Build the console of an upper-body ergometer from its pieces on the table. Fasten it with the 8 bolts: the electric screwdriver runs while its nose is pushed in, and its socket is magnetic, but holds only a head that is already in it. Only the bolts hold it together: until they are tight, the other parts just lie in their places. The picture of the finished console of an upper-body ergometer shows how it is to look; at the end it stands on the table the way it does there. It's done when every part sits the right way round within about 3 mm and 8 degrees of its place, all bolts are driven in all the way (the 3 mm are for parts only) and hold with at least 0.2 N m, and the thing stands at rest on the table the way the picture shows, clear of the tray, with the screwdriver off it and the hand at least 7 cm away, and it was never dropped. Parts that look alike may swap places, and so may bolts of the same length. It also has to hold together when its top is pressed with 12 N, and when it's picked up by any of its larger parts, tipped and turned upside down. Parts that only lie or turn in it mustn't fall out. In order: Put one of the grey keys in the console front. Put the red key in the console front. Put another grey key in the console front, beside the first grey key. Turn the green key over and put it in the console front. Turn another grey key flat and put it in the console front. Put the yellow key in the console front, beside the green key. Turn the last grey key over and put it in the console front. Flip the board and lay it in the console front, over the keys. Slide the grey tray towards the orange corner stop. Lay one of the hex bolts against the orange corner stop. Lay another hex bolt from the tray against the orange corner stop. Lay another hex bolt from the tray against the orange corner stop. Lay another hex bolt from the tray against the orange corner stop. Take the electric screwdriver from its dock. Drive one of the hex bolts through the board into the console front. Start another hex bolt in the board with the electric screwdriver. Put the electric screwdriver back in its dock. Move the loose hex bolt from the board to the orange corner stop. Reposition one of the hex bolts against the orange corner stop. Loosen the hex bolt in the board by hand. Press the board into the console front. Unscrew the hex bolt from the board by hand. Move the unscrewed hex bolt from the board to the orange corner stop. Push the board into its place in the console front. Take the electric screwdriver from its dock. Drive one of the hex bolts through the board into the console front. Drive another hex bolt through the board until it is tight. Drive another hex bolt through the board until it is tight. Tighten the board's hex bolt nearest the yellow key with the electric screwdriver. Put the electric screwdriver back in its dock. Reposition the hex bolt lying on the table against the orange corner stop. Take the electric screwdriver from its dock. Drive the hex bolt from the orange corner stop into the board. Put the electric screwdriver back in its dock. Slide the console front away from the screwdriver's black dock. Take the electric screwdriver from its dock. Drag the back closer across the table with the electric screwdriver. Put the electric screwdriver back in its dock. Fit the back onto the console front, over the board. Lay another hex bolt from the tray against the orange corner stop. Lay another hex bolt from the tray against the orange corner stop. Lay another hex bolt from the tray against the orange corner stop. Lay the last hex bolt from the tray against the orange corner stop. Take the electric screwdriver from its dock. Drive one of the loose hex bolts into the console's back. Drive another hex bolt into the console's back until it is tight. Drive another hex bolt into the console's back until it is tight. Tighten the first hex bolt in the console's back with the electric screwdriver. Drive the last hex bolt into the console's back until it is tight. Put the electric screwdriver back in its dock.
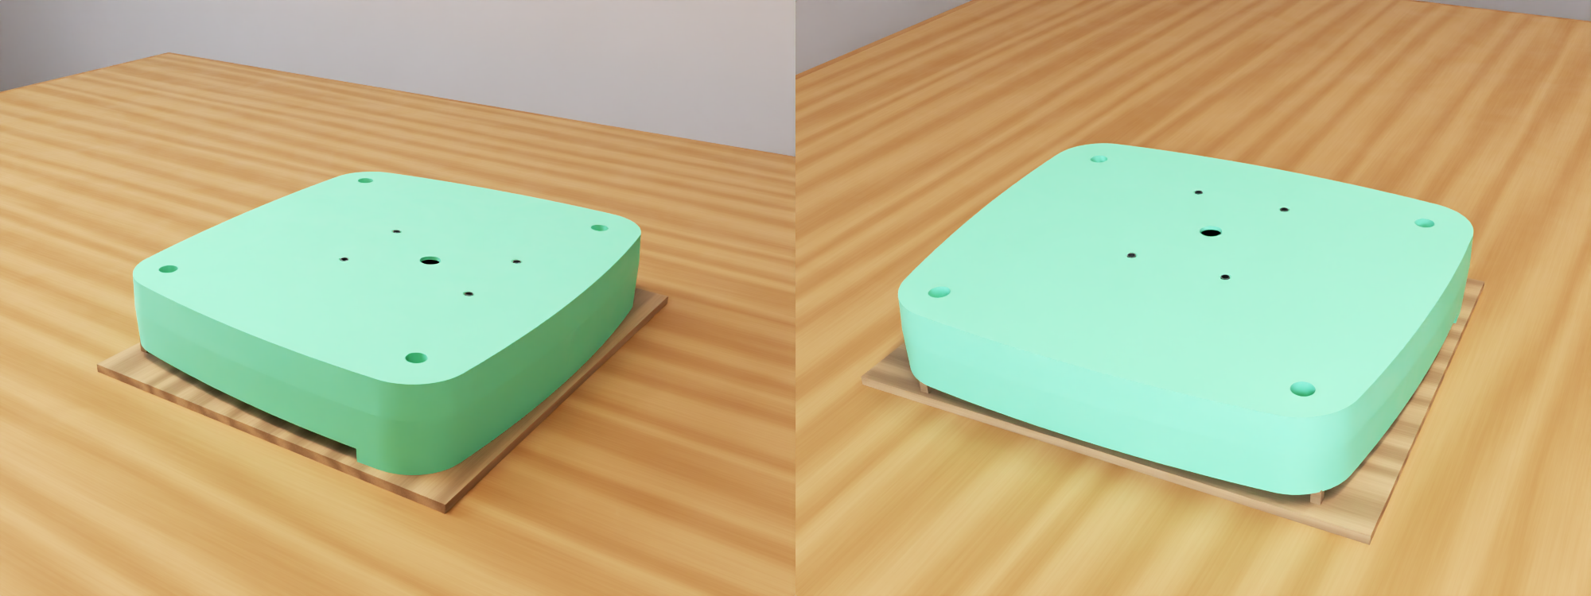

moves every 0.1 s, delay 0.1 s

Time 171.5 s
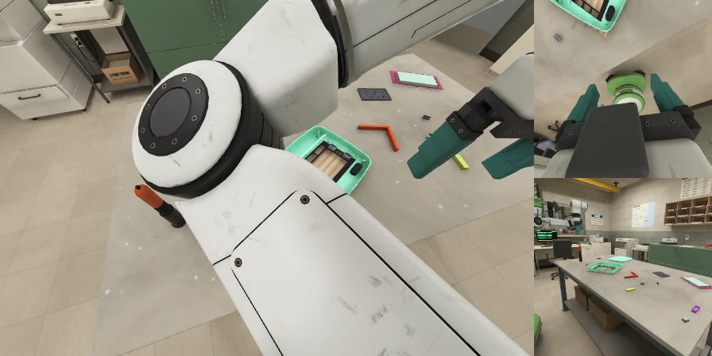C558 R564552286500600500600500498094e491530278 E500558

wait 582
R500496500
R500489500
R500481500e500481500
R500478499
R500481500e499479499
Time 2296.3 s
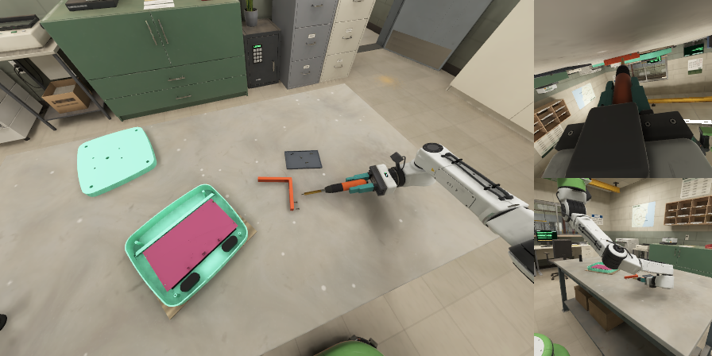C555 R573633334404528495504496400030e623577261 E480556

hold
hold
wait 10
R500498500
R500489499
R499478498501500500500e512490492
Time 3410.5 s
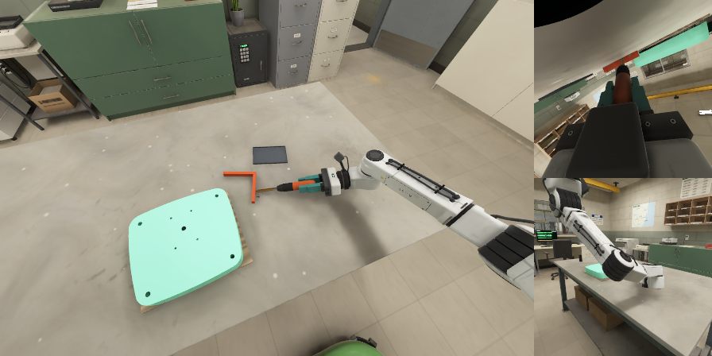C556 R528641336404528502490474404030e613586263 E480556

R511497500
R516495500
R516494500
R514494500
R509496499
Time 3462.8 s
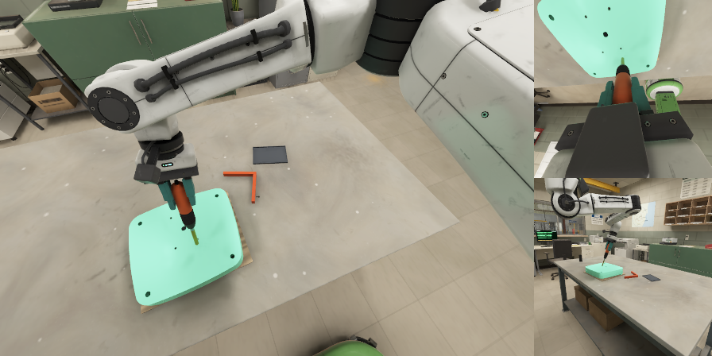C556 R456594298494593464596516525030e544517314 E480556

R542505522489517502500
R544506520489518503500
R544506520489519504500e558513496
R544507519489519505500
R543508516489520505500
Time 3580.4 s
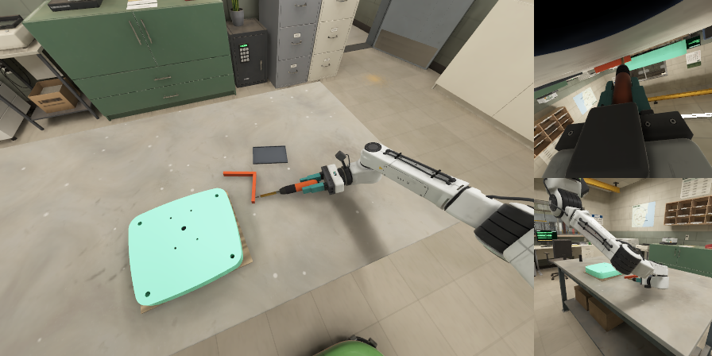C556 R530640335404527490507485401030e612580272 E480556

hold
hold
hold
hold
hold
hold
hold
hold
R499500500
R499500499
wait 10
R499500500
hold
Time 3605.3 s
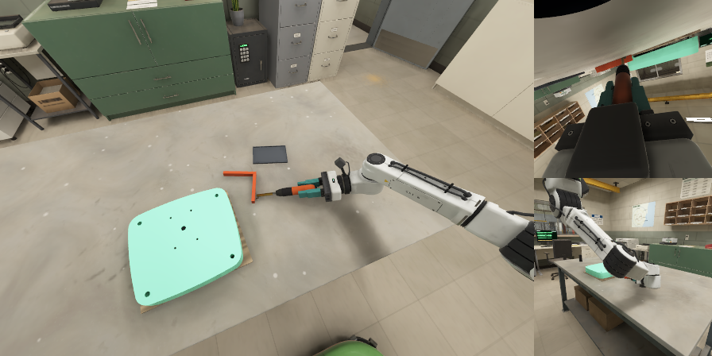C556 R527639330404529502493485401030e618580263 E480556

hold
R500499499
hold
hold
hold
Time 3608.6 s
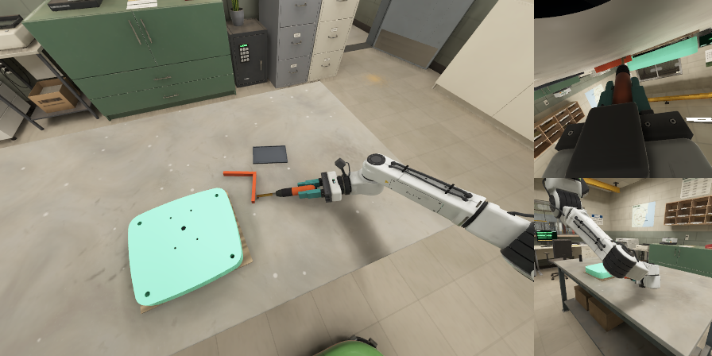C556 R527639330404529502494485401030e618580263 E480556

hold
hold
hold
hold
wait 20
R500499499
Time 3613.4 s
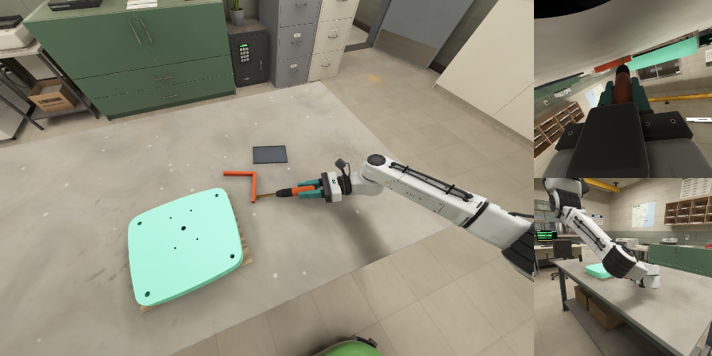C556 R527639329404529502494485401030e619580263 E480556

R510493499
R514494496500501501500
R515498495
R515500495
R513499496
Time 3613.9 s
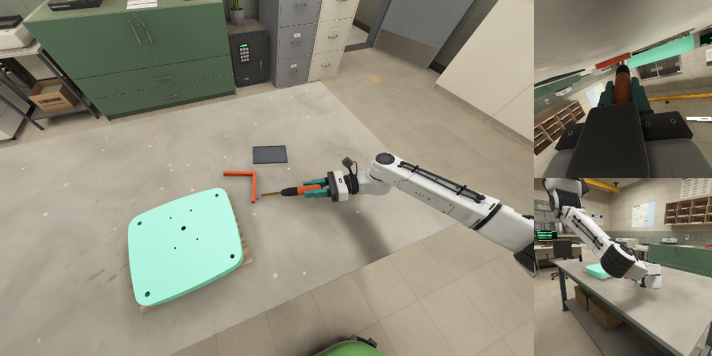C556 R532637329404528503493485401030e621579260 E480556

R508499497
hold
hold
hold
hold
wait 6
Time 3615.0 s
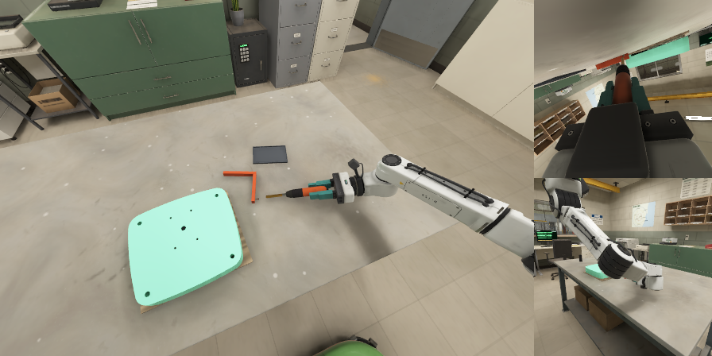C556 R536637328404528503493485401030e623578258 E480556

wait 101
R500494500
R500483500500499500500
R497470501500497499500e511478508
R491460503501493496500
R485455505501490493500
R481454506501487491500
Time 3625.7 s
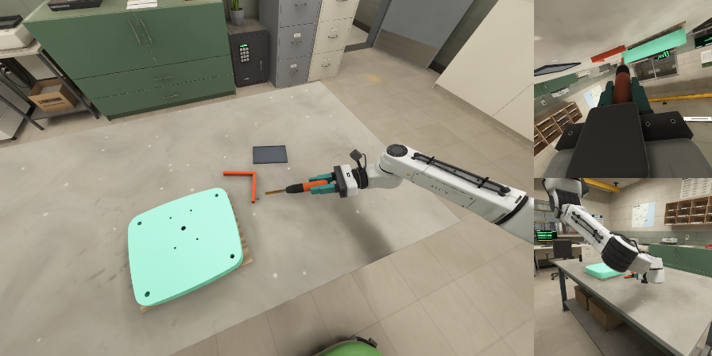C556 R533624329406533497499486401030e627565265 E480556

R478456506502485490500
R474459507503484490500e484453544
R471465508503484489500
R469476509503484489500
R467487508504484488500
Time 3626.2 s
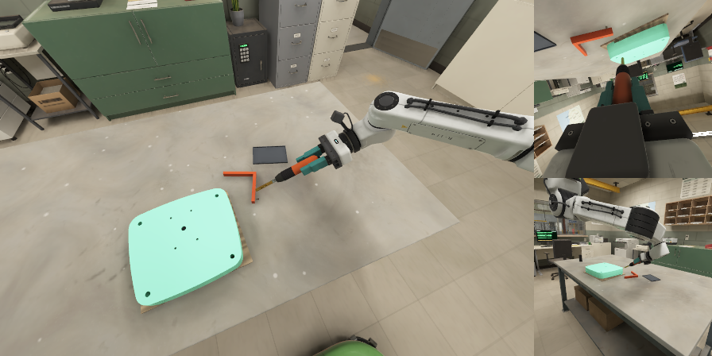C556 R522606332416549476521488403030e621546283 E480556

R465493508505484488500
R463496509506484488500
R460496509507484489500
R457493508507484489500
R455491507508485489500e439478526
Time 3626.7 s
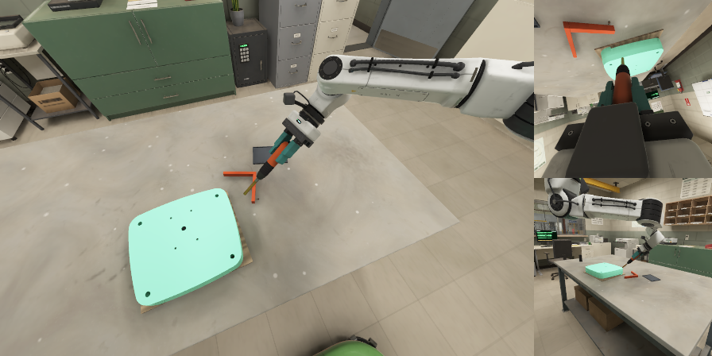C556 R501602337442570459548489413030e591533307 E480556

R454489505508486490500
R452489502508487491500
R452492499508487491500
R451491498509488492500
R452492496509489493500e440487502
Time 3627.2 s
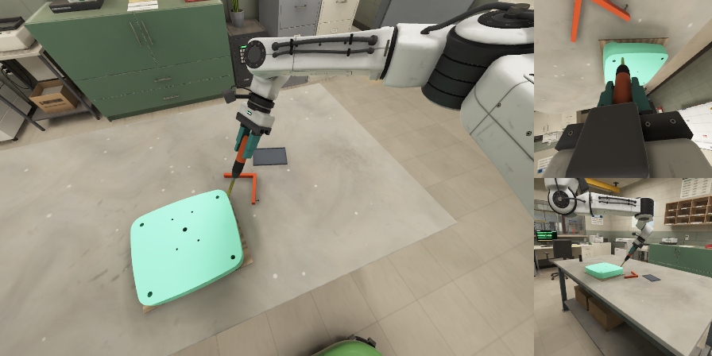C556 R484599339468585458568489427030e567527316 E480556

R453493493509489494500
R453493490509489494500
R453491487509490495500
R453494485509491495500e447493488
R452495483509492496500
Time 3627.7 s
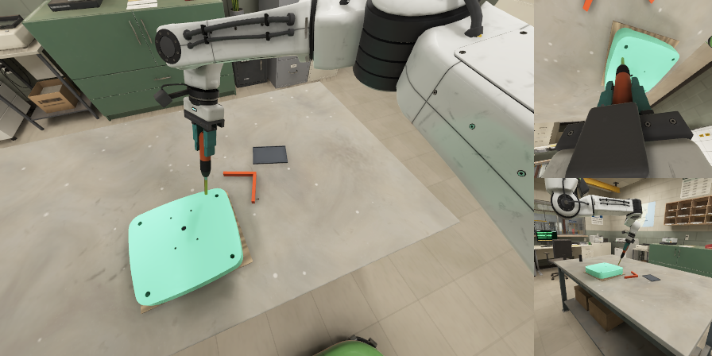C556 R454594335484593467578492438030e537521313 E480556

R452495481508492497500
R454494478508492497500e451496481
R456497475508492497500
R455496474509493498500
R457496473509493499500e458499474
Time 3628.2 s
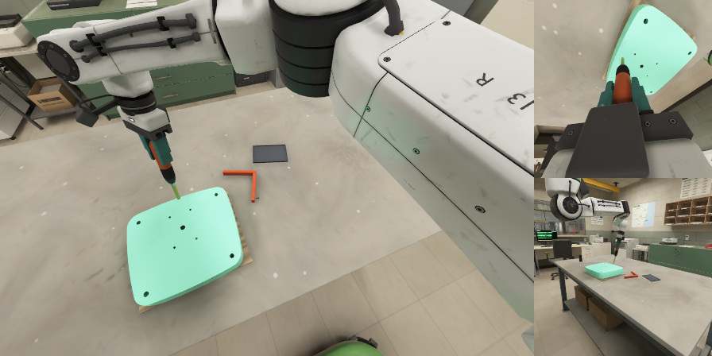C556 R434594321494598480586494449030e516521300 E480556

R460497470508493499500
R463498467508493499500
R465498467507494499500e467499474
R469499469507495500500
R476498477505496500500
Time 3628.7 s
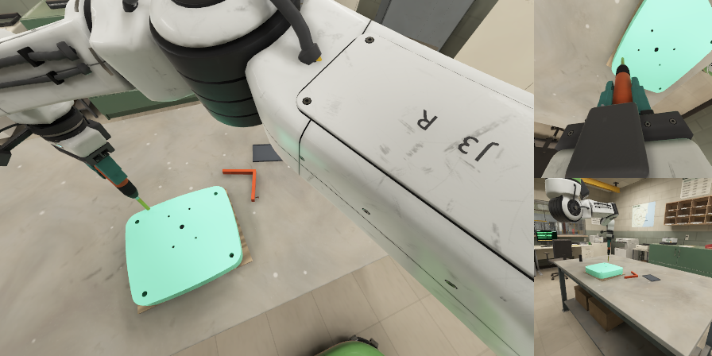C556 R409588308499600494592498460030e492516290 E480556

R485499485503497500500
R492498493
hold
hold
hold
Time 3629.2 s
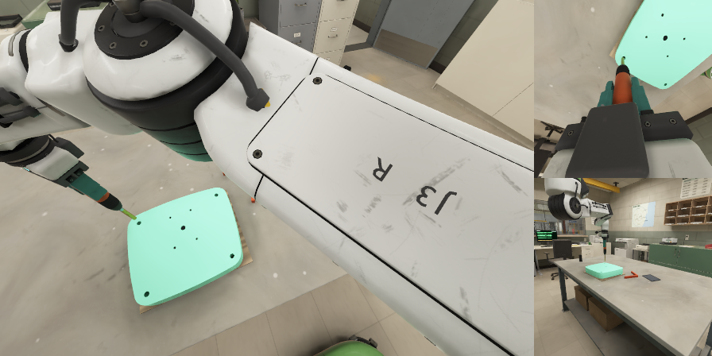C556 R406594299499600499593501463030e490523280 E480556

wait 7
R501498500500500499500
hold
hold
R500499499
hold
hold
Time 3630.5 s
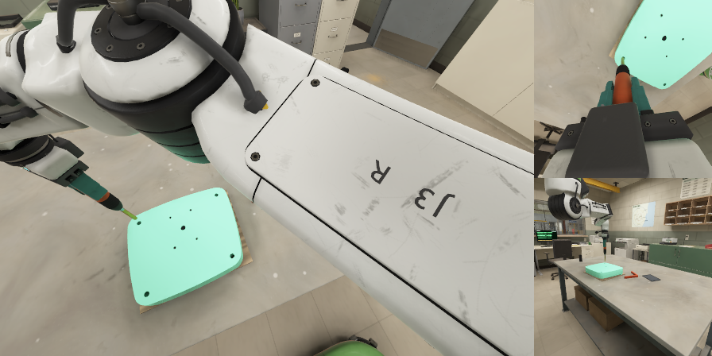C556 R406594299500600499593500463030e489523280 E480556

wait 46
R500500500
R500505498
R501510496501500501500
R501511496
R501508498
R500504499
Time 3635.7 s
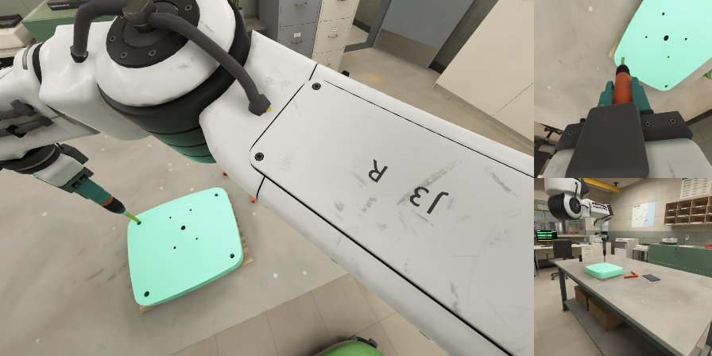C556 R406598297499600500593501463030e490524281 E480556

hold
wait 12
R500499499
R500500499
R500501499
R500501499
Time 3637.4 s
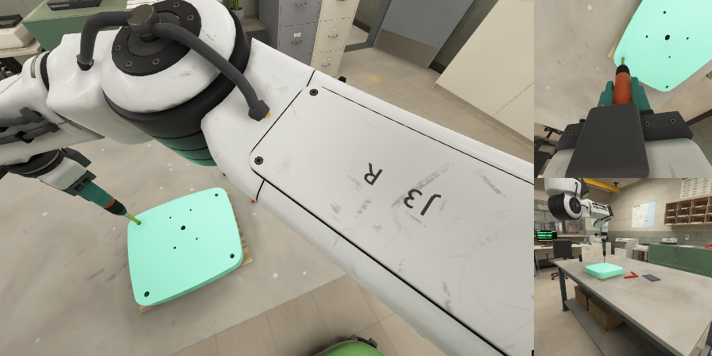C556 R406600297499600500593501463030e490525281 E480556

R501501500
R501501500
R500502500
R500499500
hold
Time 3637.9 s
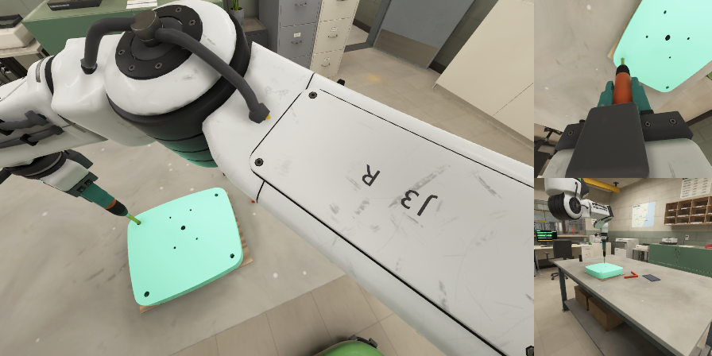C556 R406600297499600500593501463030e490526281 E480556

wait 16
R500499499
hold
R500498499
R500498499
hold
hold
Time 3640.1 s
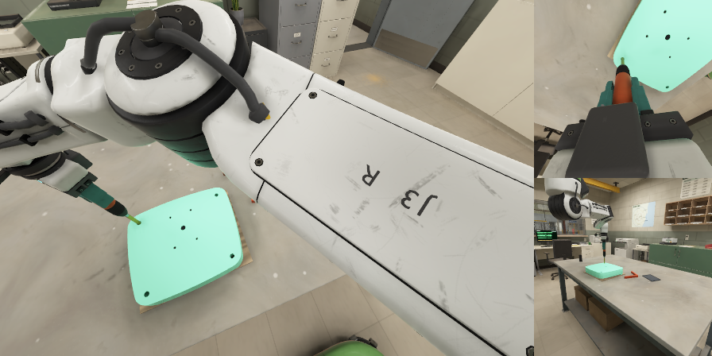C556 R406600297499600500593501463030e490525281 E480556

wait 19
R500498501
hold
hold
hold
hold
hold
hold
hold
hold
hold
hold
hold
hold
R501499499
hold
hold
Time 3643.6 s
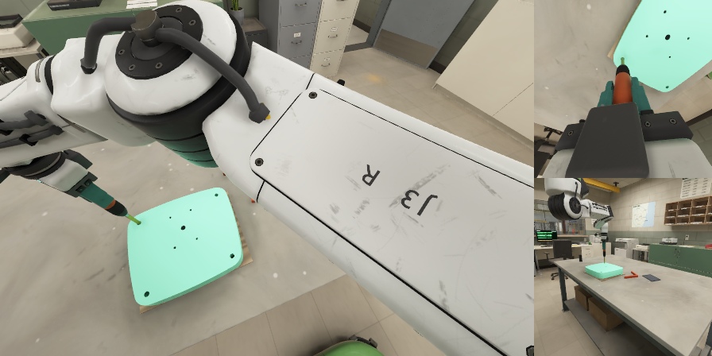C556 R406600297499600500593501463030e490525281 E480556

R500500500
hold
R500500499
R500500500
R500501500
hold
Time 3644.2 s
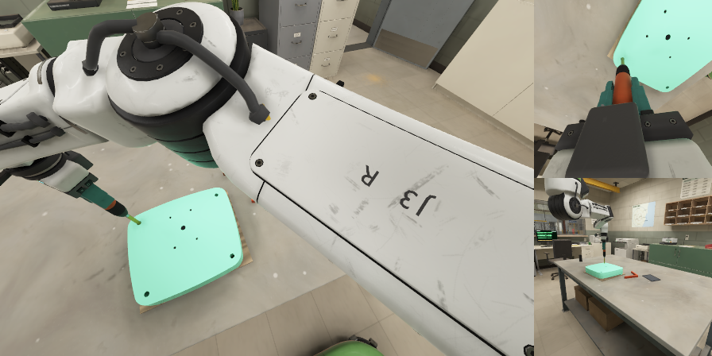C556 R406601297499600500593501463030e490526281 E480556

R500500500
hold
R500500500
R500500500
hold
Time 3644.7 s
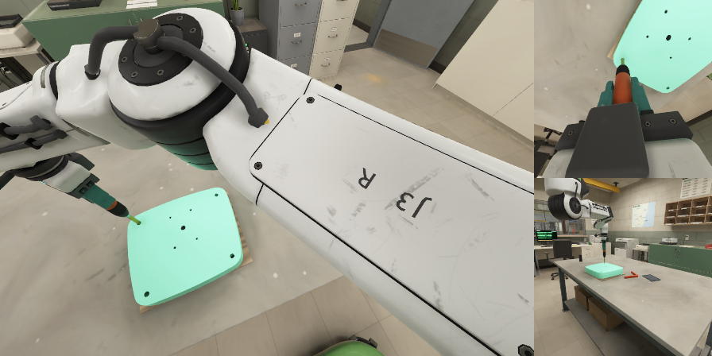C556 R406602297499600500593501463030e490526281 E480556

R500500500
R500500500
R501500499
R501500499
hold
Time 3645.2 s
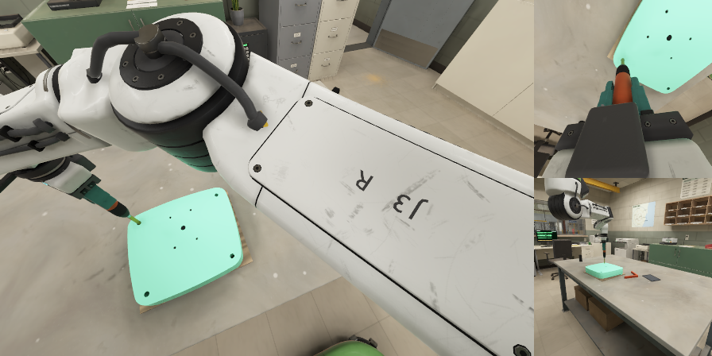C556 R406603297499600500593501463030e490527281 E480556

R500500500
R500500500
R500500500
R500500500
hold
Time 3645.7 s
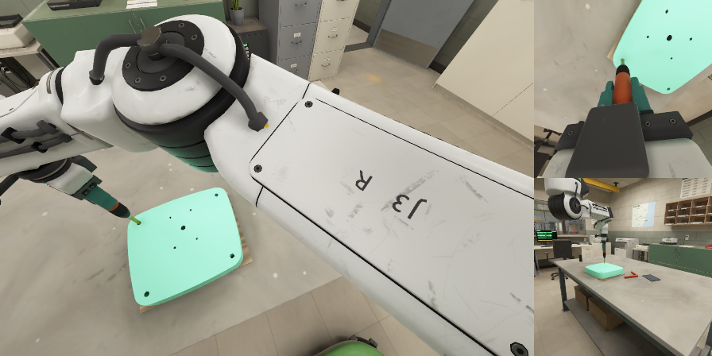C556 R406603297499600500593501463030e490527281 E480556

R500500500
R500500500
R500501499
R500499500
hold
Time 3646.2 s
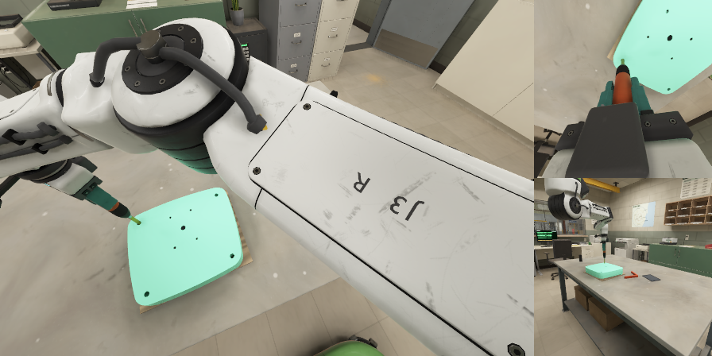C556 R406604297499600500593501463030e490528281 E480556

hold
hold
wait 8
R500499499
hold
hold
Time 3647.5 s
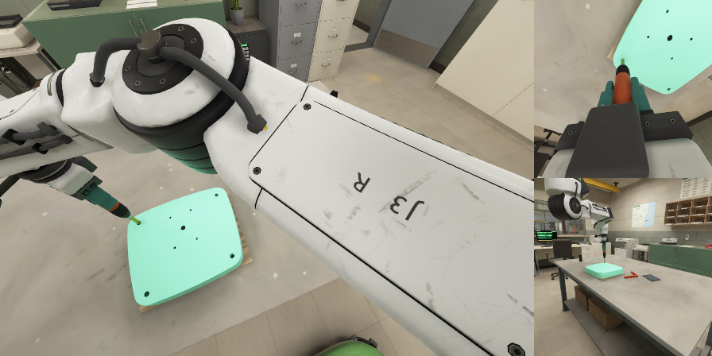C556 R406603297499600500593501463030e490528281 E480556

hold
hold
hold
hold
hold
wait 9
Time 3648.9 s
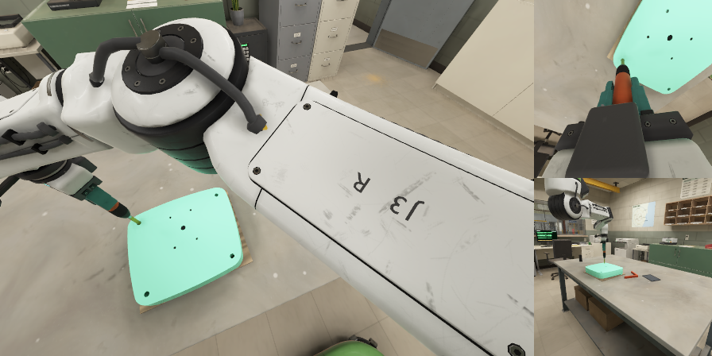C556 R406603297499600500593501463030e490528281 E480556

hold
hold
hold
hold
hold
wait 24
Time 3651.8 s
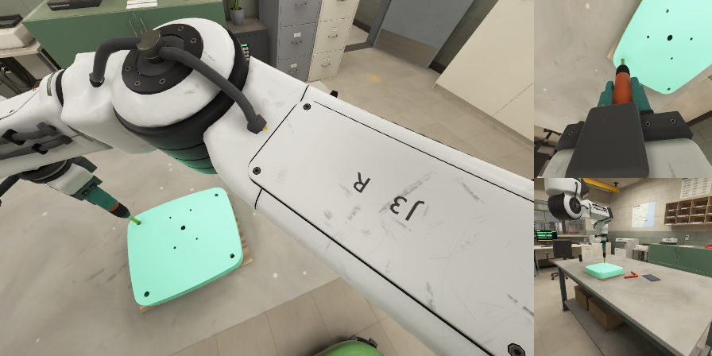C556 R406603297499600500593501463030e490528281 E480556

R501500500
hold
R501501500
R500502500
R500503500
R500504499
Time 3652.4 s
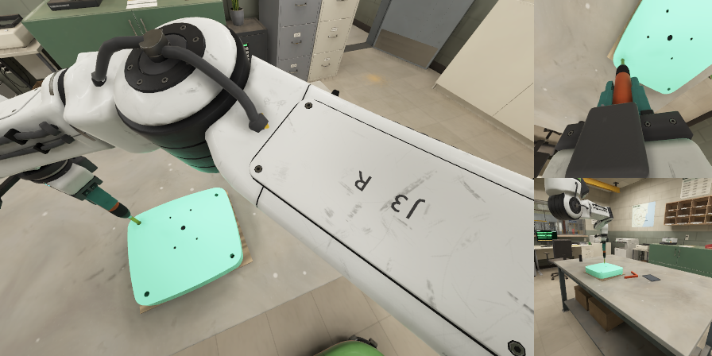C556 R406604297499600499593501463030e490528281 E480556

R501504499
R501505499
R501505500
hold
hold
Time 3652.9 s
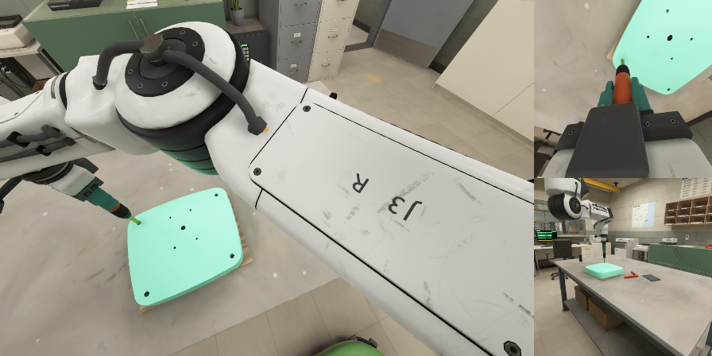C556 R406605297499600500593501463030e490528281 E480556

R501503501
hold
hold
hold
hold
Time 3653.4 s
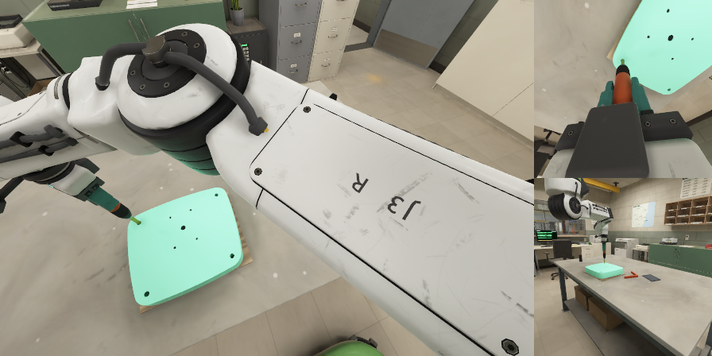C556 R406605297499600499593501463030e490529281 E480556

R500503501
hold
hold
R500502500
hold
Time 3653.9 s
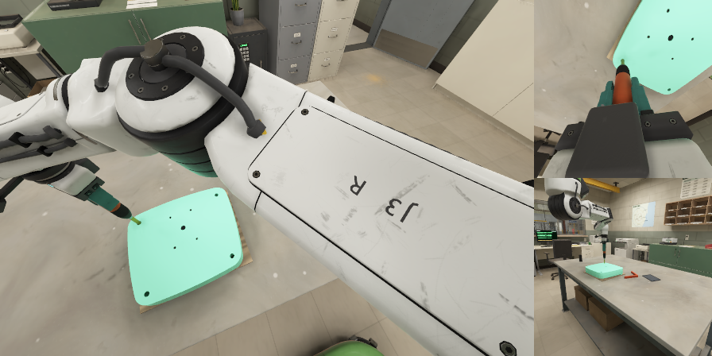C556 R406605297499600499593501463030e489529281 E480556

hold
R500502500
hold
hold
R501502500
hold
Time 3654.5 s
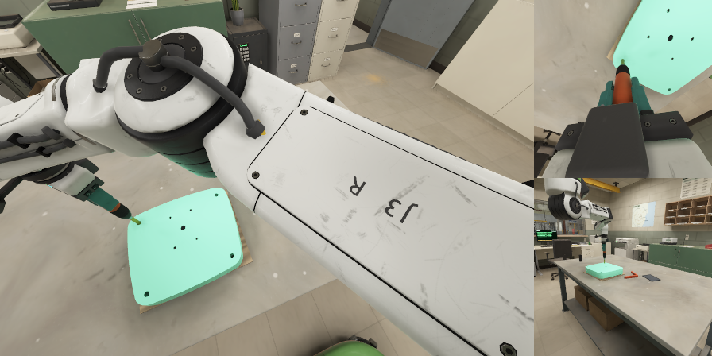C556 R406605297499600499593501463030e489529281 E480556

hold
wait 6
R500503501
hold
hold
R500503500
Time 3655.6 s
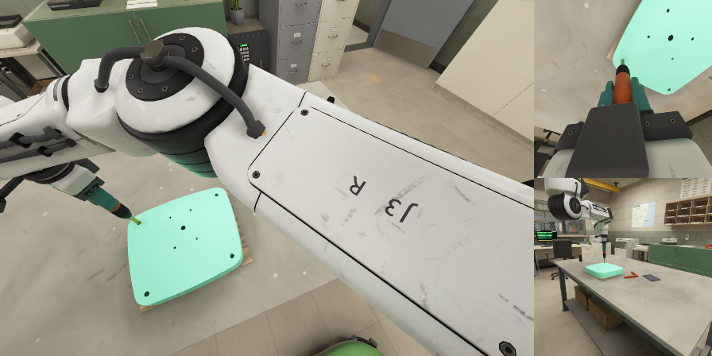C556 R406605297499600499593501463030e489529281 E480556

R500504500
hold
R501504500
hold
R501504500
